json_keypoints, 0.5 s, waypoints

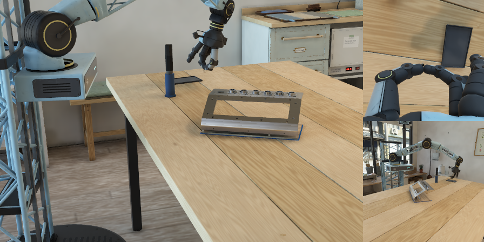R 597 627 76, -28 0 -96, -34 94 10, 0, tips 0 -12 158, 30 114 165, 0 9 160, -30 115 165. Camera 409 -1680 579, 3 95 -31, 100 -4 -3
{"arm": {"points": [630.8, 626.2, 191.0, 600.7, 617.1, 74.7, 593.9, 635.9, 76.7], "thumb": [0.0, -12.1, 157.9], "index": [30.3, 113.7, 165.4], "middle": [0.0, 9.2, 160.1], "ring": [-30.3, 114.5, 165.1]}}

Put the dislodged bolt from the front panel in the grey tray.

{"arm": {"points": [594.6, 712.1, 160.9, 564.4, 703.9, 44.6, 557.7, 722.6, 46.8], "thumb": [0.0, -10.7, 157.2], "index": [30.3, 114.5, 165.3], "middle": [0.0, 7.0, 159.4], "ring": [-30.3, 114.2, 165.3]}}
